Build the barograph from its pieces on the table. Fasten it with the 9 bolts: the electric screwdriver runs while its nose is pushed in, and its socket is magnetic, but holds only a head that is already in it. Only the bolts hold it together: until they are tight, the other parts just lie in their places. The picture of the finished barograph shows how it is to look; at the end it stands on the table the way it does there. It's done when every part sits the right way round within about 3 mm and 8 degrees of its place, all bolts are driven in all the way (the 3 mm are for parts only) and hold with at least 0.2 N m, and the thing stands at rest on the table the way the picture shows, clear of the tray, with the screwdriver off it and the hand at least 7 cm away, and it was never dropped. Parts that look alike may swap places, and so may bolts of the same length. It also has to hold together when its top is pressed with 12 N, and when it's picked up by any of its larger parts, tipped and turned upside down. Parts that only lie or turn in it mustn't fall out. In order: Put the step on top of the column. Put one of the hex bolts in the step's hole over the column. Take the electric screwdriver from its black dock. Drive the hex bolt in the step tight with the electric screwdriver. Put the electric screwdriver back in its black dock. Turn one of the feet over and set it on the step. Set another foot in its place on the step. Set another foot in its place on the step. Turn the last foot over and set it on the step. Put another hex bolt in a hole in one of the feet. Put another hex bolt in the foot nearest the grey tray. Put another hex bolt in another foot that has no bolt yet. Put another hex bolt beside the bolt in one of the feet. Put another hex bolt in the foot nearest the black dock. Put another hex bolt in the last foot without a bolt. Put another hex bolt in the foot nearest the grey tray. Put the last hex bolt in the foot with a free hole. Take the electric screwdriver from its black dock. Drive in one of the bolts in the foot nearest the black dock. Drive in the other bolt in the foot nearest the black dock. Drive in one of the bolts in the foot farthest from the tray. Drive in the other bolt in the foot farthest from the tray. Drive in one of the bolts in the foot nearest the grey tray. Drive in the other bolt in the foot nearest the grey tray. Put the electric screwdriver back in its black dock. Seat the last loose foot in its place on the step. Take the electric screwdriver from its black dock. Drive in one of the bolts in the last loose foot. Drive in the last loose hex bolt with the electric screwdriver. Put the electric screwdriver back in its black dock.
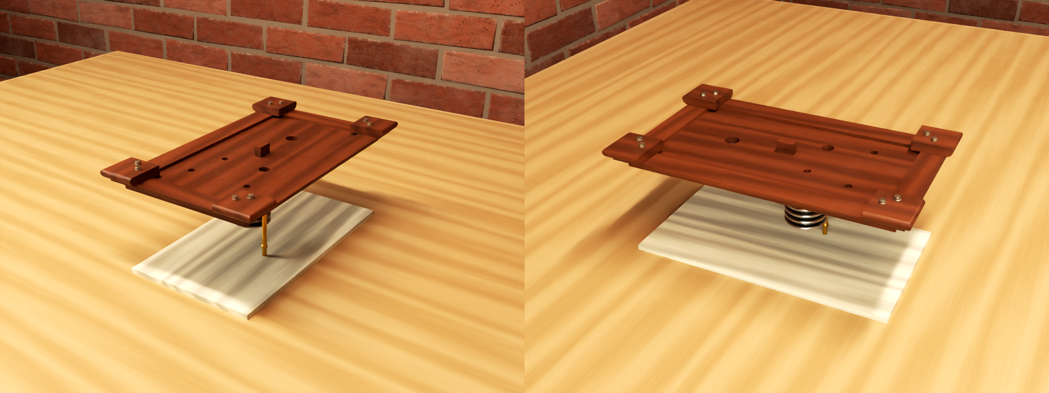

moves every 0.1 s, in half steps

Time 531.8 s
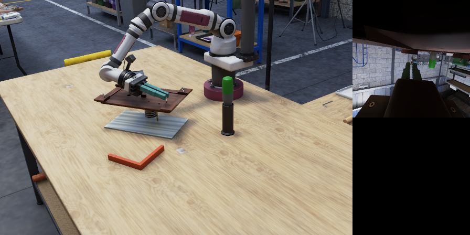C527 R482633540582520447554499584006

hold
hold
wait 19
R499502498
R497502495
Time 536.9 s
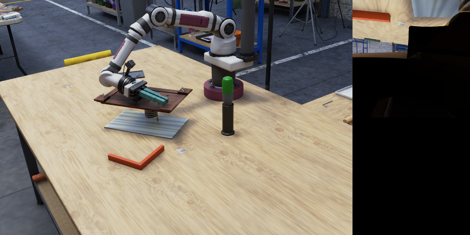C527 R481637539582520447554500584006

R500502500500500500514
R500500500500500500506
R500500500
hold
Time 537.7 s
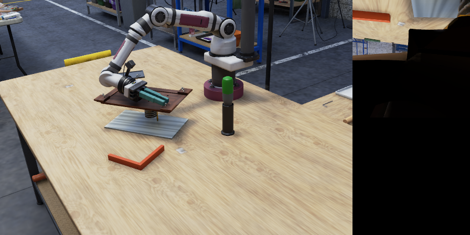C527 R481637539582520447554500584012

hold
hold
hold
hold
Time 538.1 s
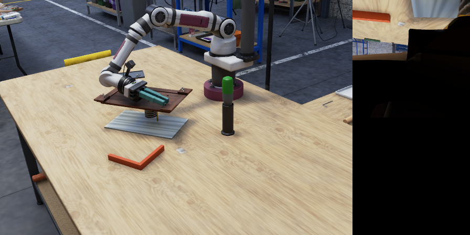C527 R481637539582520447554500584012

hold
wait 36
R498494501
R495480503
R488472506497500504500
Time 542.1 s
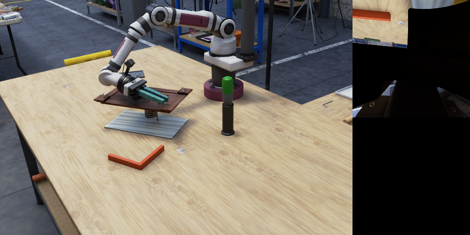C527 R481635539582520447554500584012

R478472514490502512500
R465480524481504525500
R452490538470506542500
R440496550463504555500
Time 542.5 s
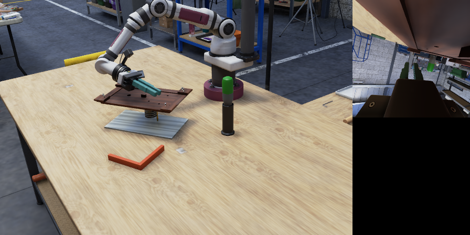C527 R474631545576527441555522581012

R431498558463502564500
R428498561466500566500
R427498564470496569500
R429498567474492569500
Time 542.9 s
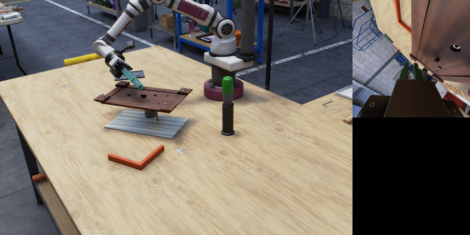C527 R458631558557544431533565569012

R431498571480490571500
R433498576483488573500
R435498580490484573500
R438496585494480572500
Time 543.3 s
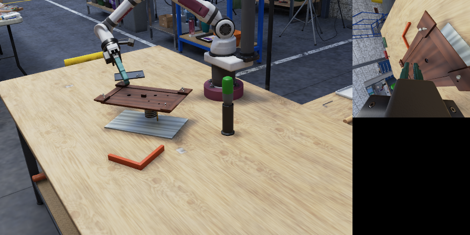C527 R444630575535560428487579560012

R442496590500476572500
R448498592507474571500
R451500594512470568500
R455506597517468565500
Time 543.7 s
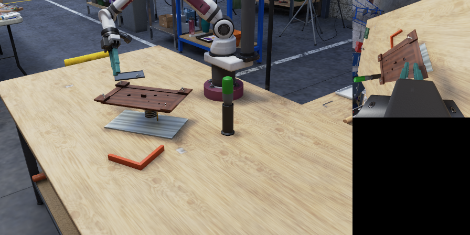C527 R432630595513575435439558554012

R460512599520466562500
R470520600525464554500
R480528602530462550500
R486534601532460545500
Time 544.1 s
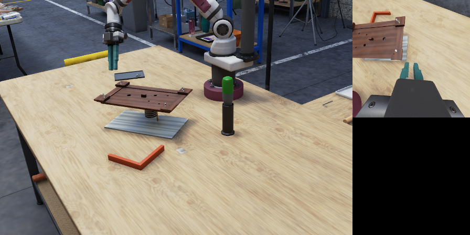C527 R425634617494586449410517539012

R489534602536458540500
R491532606538458535500
R493532605539458528500
R498534606540456522500
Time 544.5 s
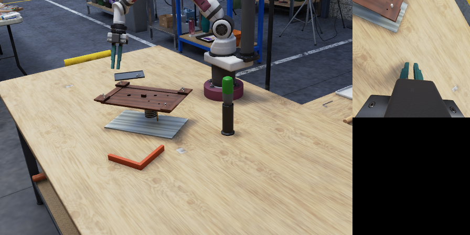C527 R424641639484594469401486509012

R505538607542456517500
R510540605542456512500
R515538600542456508500
R523538598541456502500
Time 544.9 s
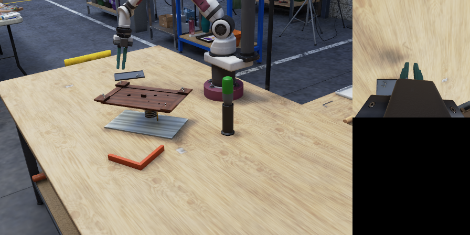C527 R425648659481597489406478475012

R527540598540456495500
R529542597538456492500
R530544599536456486500
R528544591534460483500
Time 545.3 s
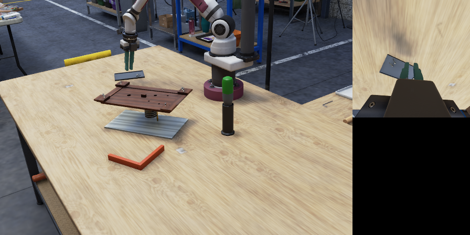C527 R432658683485598512422496438012

R523538576529466483500
R516534553520476487500
R510534529512488492500
R504528512
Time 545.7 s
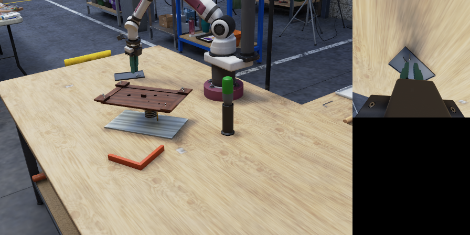C527 R436666695491597524435513425012

R500514504
hold
hold
hold
hold
